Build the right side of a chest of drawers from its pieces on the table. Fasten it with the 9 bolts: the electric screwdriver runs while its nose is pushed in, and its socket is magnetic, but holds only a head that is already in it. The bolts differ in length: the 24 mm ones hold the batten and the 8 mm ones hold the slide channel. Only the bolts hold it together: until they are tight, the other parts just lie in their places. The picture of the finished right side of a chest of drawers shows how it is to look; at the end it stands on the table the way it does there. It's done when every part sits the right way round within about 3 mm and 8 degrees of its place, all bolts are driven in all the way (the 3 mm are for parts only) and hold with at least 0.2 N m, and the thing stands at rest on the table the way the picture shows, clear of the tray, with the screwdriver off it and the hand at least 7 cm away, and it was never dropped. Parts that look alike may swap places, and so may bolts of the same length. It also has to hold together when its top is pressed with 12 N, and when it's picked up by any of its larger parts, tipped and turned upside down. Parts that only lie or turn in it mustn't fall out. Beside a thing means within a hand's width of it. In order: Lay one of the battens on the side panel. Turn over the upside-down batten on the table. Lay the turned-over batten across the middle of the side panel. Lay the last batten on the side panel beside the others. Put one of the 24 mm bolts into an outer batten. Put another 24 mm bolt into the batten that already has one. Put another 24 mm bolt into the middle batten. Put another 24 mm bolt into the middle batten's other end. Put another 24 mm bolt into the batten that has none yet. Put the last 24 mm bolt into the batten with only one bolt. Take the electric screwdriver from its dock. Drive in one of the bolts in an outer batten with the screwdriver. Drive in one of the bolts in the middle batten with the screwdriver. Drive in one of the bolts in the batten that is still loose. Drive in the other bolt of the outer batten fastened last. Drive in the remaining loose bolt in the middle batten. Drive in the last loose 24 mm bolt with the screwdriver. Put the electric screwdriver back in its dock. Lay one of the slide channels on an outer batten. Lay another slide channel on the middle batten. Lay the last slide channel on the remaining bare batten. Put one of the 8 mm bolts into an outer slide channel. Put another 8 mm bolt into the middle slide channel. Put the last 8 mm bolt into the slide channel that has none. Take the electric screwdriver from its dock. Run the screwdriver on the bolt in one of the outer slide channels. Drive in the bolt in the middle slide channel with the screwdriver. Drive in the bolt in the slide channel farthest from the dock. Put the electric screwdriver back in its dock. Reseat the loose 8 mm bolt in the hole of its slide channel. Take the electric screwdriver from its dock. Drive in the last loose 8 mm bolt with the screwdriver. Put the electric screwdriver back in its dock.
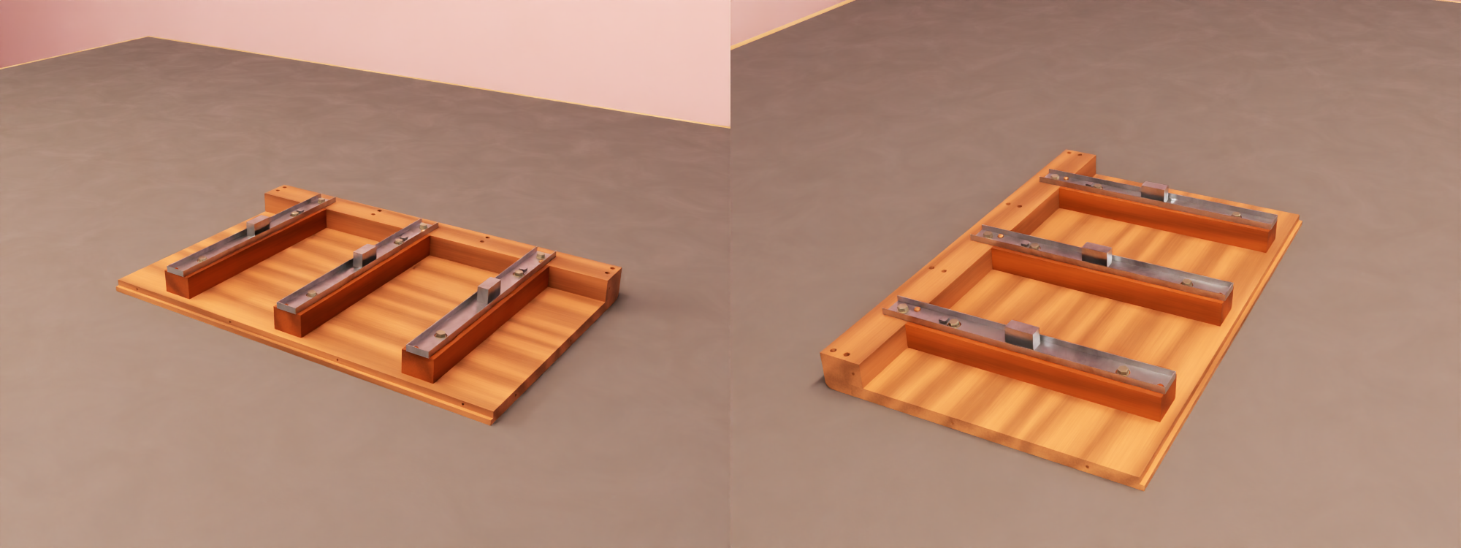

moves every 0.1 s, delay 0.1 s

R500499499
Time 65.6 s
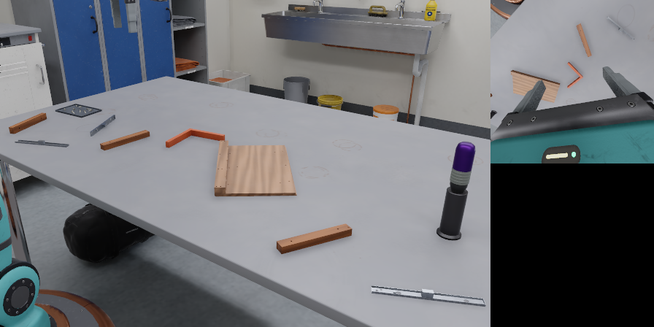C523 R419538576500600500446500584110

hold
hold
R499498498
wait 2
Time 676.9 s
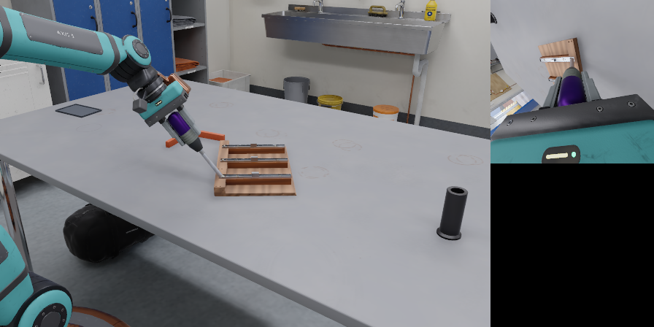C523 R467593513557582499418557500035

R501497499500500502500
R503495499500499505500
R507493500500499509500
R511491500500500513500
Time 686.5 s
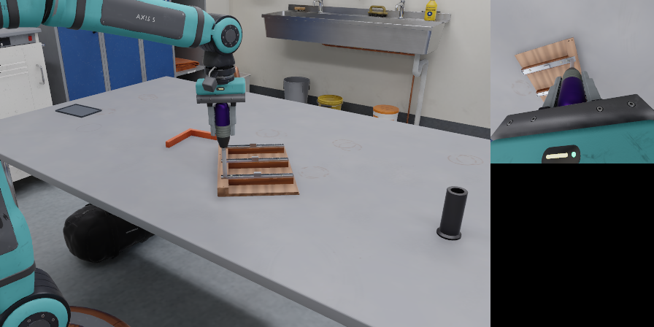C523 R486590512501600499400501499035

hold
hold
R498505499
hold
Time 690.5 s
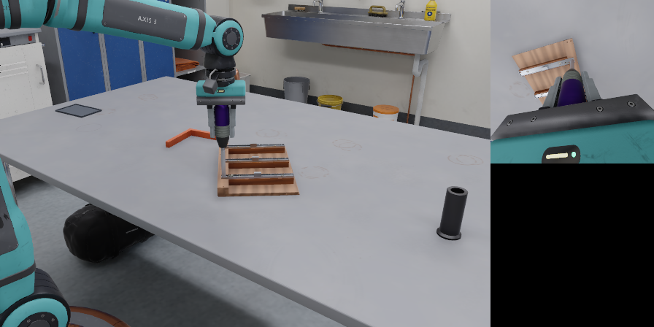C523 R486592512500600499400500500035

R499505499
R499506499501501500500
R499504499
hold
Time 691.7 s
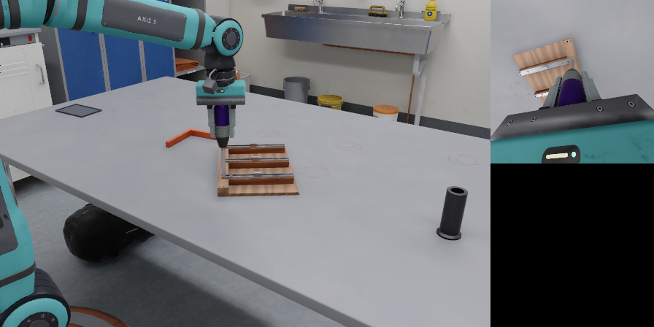C523 R486592512500600499400500500035

hold
hold
hold
hold
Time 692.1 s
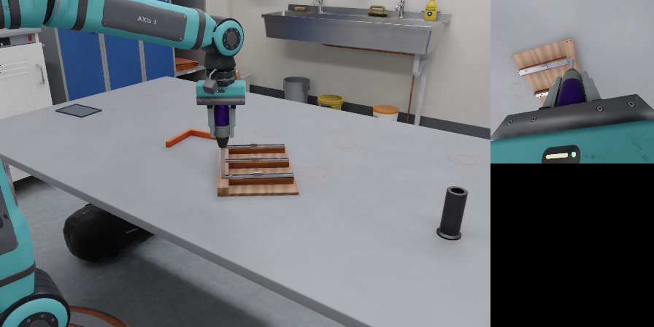C523 R486592512500600500400500500035

hold
hold
hold
hold
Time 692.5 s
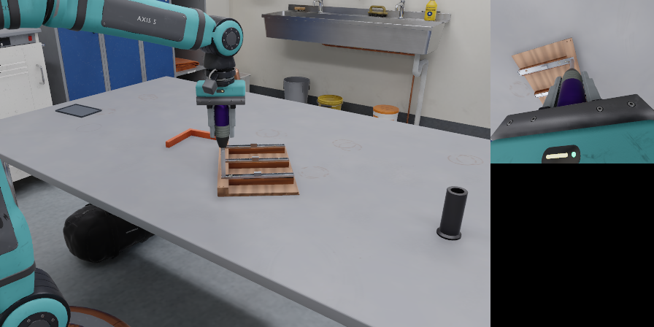C523 R486592512500600500400500500035

hold
hold
hold
hold
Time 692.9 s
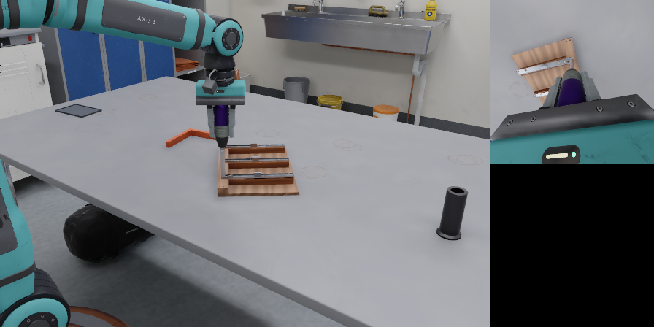C523 R486592512500600500400500500035

hold
hold
hold
hold
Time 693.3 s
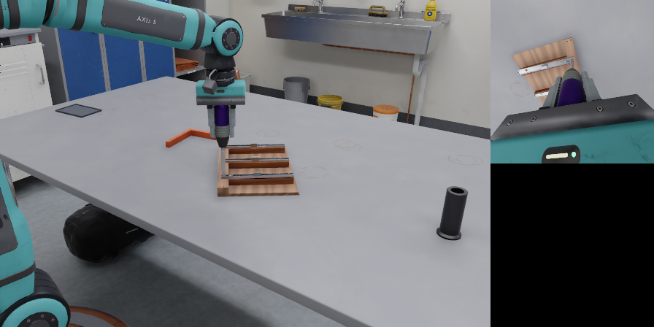C523 R486592513500600500400500500035

hold
hold
hold
hold
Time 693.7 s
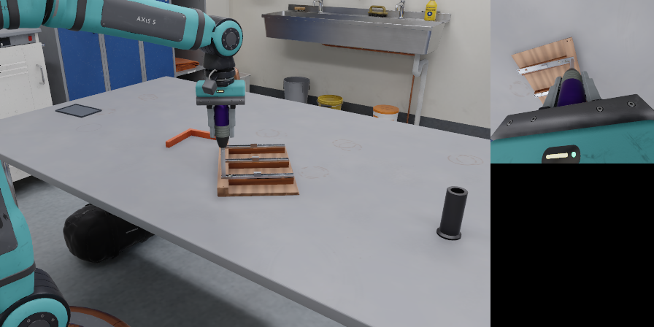C523 R486592513500600500400500500035

hold
hold
hold
hold
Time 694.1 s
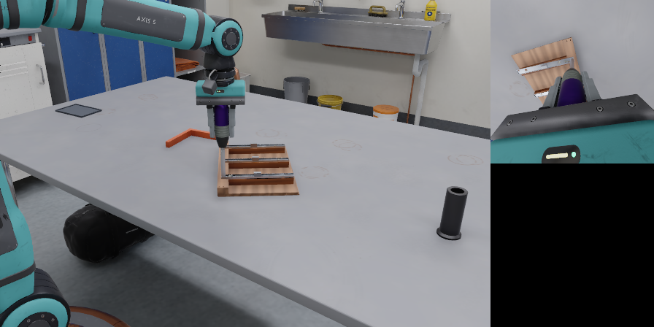C523 R486592513500600500400500500035

hold
hold
hold
hold
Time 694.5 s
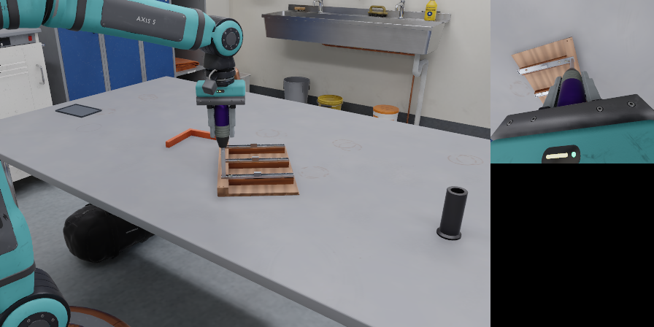C523 R486592513500600501400500500035

hold
R500506499
R499505499
hold
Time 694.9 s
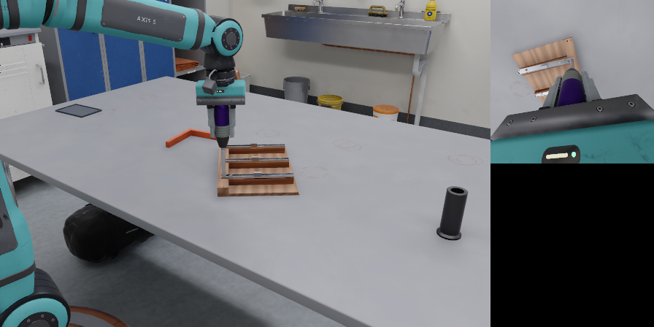C523 R486591513500600501400500500035

hold
hold
hold
hold
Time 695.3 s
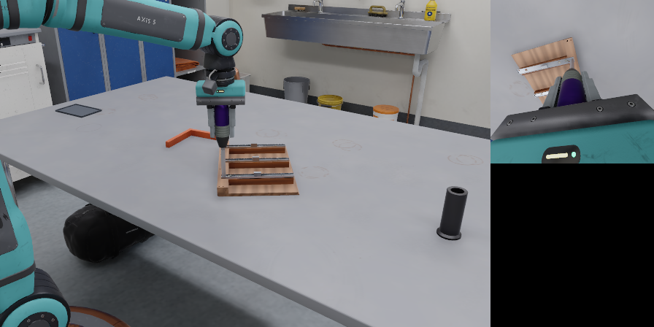C523 R486592513500600501400500500035

hold
hold
hold
hold
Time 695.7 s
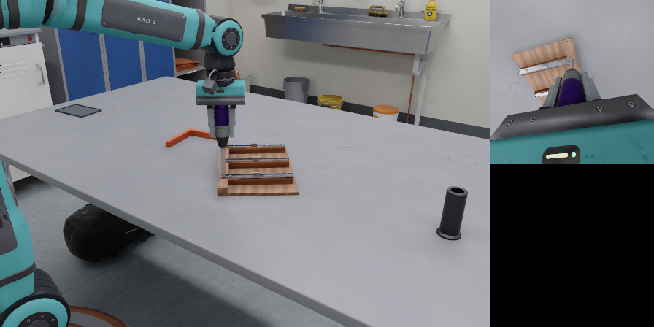C523 R486592513500600500400500500035

hold
hold
hold
hold
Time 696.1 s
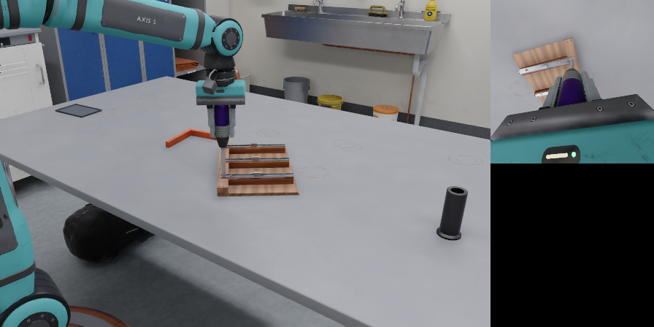C523 R486592513500600500400500500035

hold
hold
R499505499
hold
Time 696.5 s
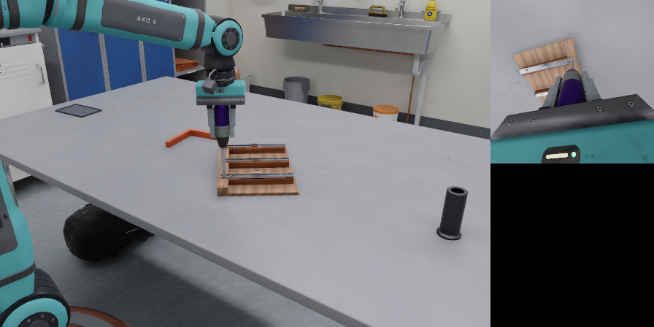C523 R486592512501600500400501500035

R499506499
R498505499
hold
hold
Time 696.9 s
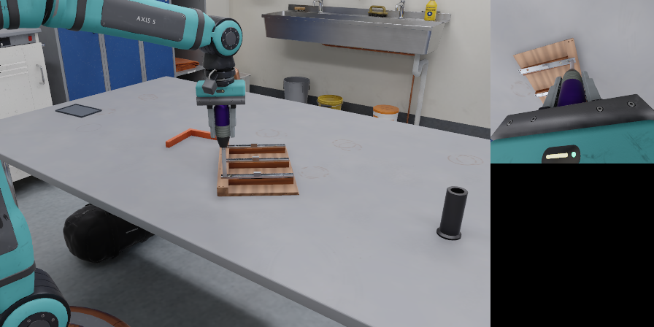C523 R486592512501600500400501500035

hold
hold
hold
hold
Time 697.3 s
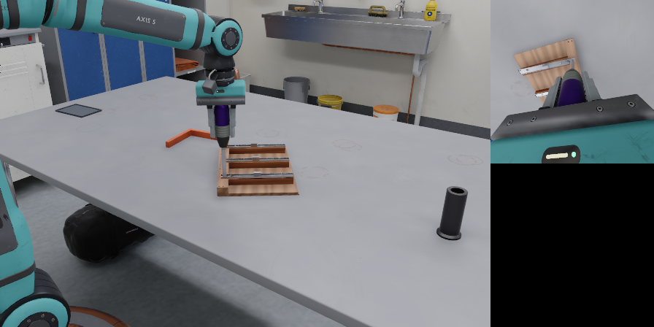C523 R486592512501600500400501500035

hold
hold
hold
hold
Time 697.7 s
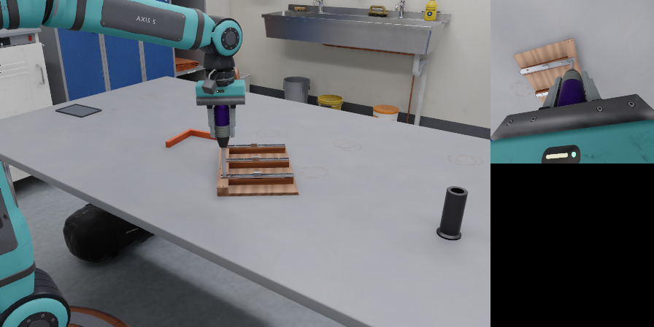C523 R487592512502600500400502500035

hold
hold
hold
hold
